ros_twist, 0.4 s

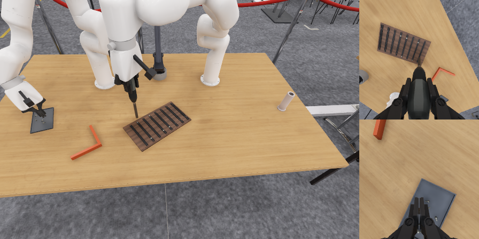R 353 -571 827, 24 33 -91, 65 -75 -10, 2. L 471 -109 1081, -1 1 -100, 81 -59 -1, 30. Camera 1005 -18 1514, -63 11 -77, 11 99 6

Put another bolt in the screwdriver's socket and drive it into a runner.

right_twist: {linear: {x: 0.063, y: 0.168, z: 0.039}, angular: {x: 0.20, y: 0.54, z: -0.45}}
right_gripper: {position: 0.000}
left_twist: {linear: {x: 0.001, y: 0.001, z: -0.009}, angular: {x: 0.00, y: 0.00, z: -0.36}}
left_gripper: {position: 0.000}
